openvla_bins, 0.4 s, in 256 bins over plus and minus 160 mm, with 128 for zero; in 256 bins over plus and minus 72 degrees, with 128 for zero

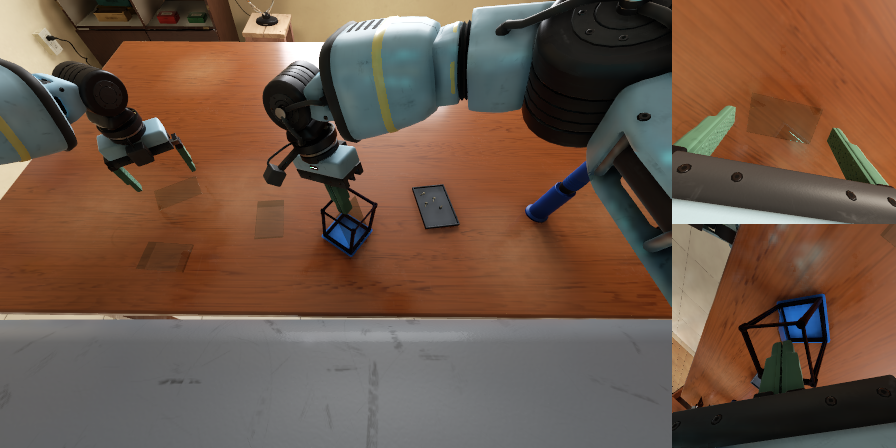R 15 -34 503, 33 67 67, -72 -28 64, 0. L -391 -111 608, 0 50 87, 87 -42 24, 110. Base. Head 0 60. Camera 1282, 0 -50 -87

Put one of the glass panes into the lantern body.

128 130 130 128 128 128 0 128 128 128 128 128 128 255 128 128 128 128 128
